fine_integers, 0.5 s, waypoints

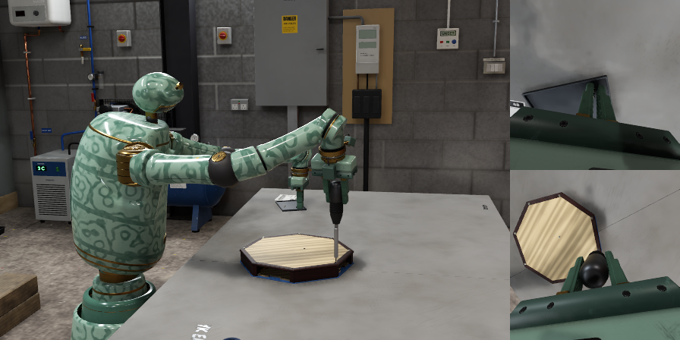R 677 -367 981, 13 24 -96, 87 -49 -1, 36. L 651 363 775, 0 0 -100, -33 -94 0, 7. Base. Camera 417 -1952 1373, 3 98 -19, 100 -3 -2
67678,-36681,98147,-25680,-15034,-3546,3579,65120,36325,77501,-30966,5213,0,747,0,0,0

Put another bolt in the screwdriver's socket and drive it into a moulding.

67548,-36736,97813,-25745,-15088,-3536,2584,65120,36339,77474,-30967,5216,-11,872,-2,-11,-3
